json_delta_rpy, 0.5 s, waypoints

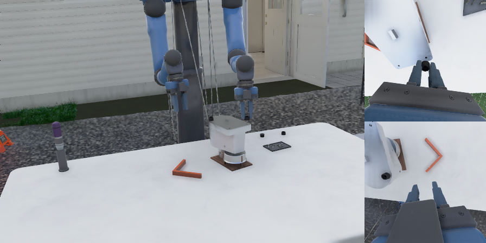R 528 -220 1027, 16 5 -99, 30 -96 0, 36. L 654 42 991, 17 -4 -98, 29 96 1, 21. Base. Camera 2085 -599 1480, -92 23 -31, 26 96 -6

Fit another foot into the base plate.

{"right": {"position": {"x": -0.1, "y": 0.3, "z": 0.1}, "rotation": {"roll": -0.1, "pitch": 0.0, "yaw": -0.1}}, "left": {"position": {"x": -3.9, "y": 1.7, "z": -11.2}, "grip": 0.00}, "base": {"forward": 0.1, "left": 0.0, "turn_left": 0.0}}
